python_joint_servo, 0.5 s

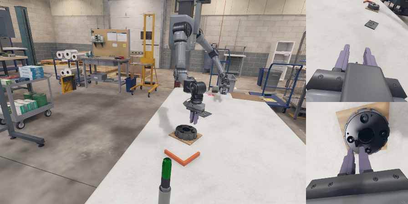R joints 8 12 62 79 -23 -95 -112, 290 -645 104, 0 1 -100, -95 30 1, 14. L joints 45 44 -101 71 -2 50 36, 409 129 106, 1 -96 -28, -100 -1 0, 37. Torso joints 557. Base. Camera 443 -1577 549, -39 85 -34, 90 43 4
right.servo_j([0.144, 0.208, 1.085, 1.387, -0.402, -1.653, -1.962])
right.gripper.move(0.014)
left.servo_j([0.780, 0.769, -1.766, 1.240, -0.039, 0.881, 0.623])
left.gripper.move(0.037)
torso.move(0.557)
base.move(0.000, 0.000, 0.000)

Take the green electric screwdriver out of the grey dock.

right.servo_j([0.149, 0.206, 1.090, 1.402, -0.405, -1.672, -1.964])
